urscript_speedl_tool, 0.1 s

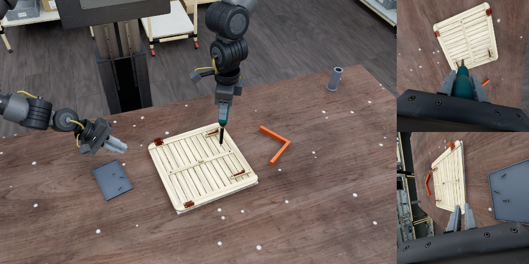R -249 886 728, 72 69 5, -60 67 -44, 10. L 79 701 720, 0 100 1, 15 -1 99, 34. Base. Camera 1007, 1 74 67, 100 -1 0

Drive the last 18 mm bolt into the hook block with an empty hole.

speedl(in_tool([0.000, 0.047, 0.001, -0.54, -0.10, 1.07]), a=5) # right
rq_move(232) # right
speedl(in_tool([-0.207, -0.007, 0.102, 0.04, 0.02, -0.39]), a=5) # left
rq_move(254) # left
set_base([0.000, 0.000, 0.00])
